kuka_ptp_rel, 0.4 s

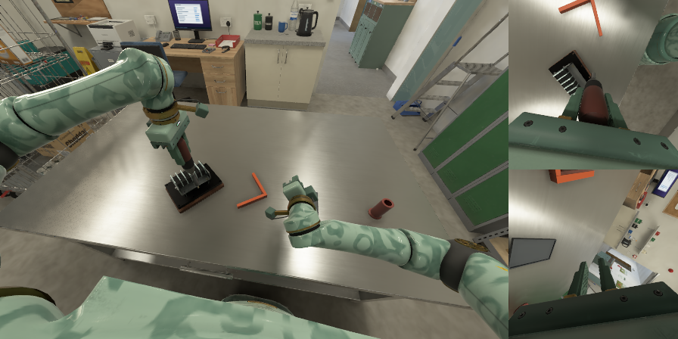R joints 52 27 -88 117 16 -109 -5, 484 -71 170, 91 0 -41, 32 63 71, 20. L joints 84 57 -71 114 131 -125 13, 436 270 286, 0 -1 -100, -100 -7 0, 37. Torso joints 354. Base. Head 10 50. Camera 137 14 626, 63 11 -77, 17 -98 0

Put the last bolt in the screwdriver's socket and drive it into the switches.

R: PTP_REL {A1 -7.10, A2 2.05, A3 20.82, A4 4.55, A5 18.17, A6 -10.00, A7 12.18}
L: PTP_REL {A1 -6.04, A2 6.05, A3 6.93, A4 -3.60, A5 -0.23, A6 -2.29, A7 -30.20}
L: GRIP(27.0)
